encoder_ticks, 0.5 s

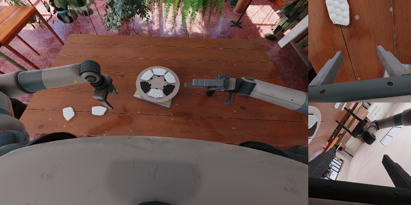R joints 47 70 -80 116 -4 45 120, 432 -158 270, 0 100 1, -50 0 87, 120. L joints 55 58 -78 133 -115 89 -21, 410 270 98, 0 -1 -100, 100 -7 0, 89. Torso joints 761. Base. Camera 116 2 704, 43 2 -90, 5 -100 0
2588,2847,1139,3365,2000,2557,3412,120,2679,2710,1156,3565,735,3057,1814,89,761,0,0,2048

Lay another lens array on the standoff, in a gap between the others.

2589,2846,1139,3364,1999,2558,3413,120,2611,2903,1157,3548,722,2920,1655,89,761,0,0,2048
